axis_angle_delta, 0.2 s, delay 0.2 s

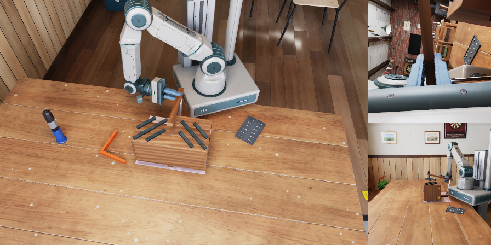R 149 -183 963, 64 76 6, 23 -11 -97, 14. Base. Camera 996 -430 1937, -57 19 -80, 30 95 0

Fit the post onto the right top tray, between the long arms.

position: 0.0 0.0 -0.7; rotation: -0.83 -0.55 -0.10 0.1; gripper: 0.0
base: 0.0 0.0 0.0
